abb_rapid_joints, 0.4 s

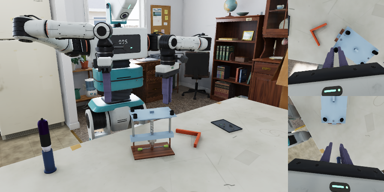R joints 112 43 -103 108 -74 87 -6, 430 -180 278, 0 0 -100, 93 -37 0, 30. L joints 89 28 -85 101 -90 95 100, 441 92 227, 0 0 -100, 47 -88 0, 16. Torso joints 398. Base. Camera 1258 -416 542, -86 41 -29, 44 90 -2
T_ROB_R: MoveAbsJ [111.7,42.9,-103.2,107.8,-74.5,86.9,-5.9], vmax, fine, tool0;
T_ROB_R: g_MoveTo 30.0;
T_ROB_L: MoveAbsJ [89.2,28.4,-84.8,100.8,-89.5,94.9,100.1], vmax, fine, tool0;
T_ROB_L: g_MoveTo 16.2;
Set_torso [397.9];
Set_base [0.0,0.0,0.0];

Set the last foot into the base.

T_ROB_R: MoveAbsJ [111.7,42.9,-103.2,107.8,-74.4,86.9,-5.9], vmax, fine, tool0;
T_ROB_L: MoveAbsJ [88.2,28.1,-85.3,100.1,-90.6,93.6,100.2], vmax, fine, tool0;
T_ROB_L: g_MoveTo 0.2;
Set_base [-0.1,0.0,0.0];
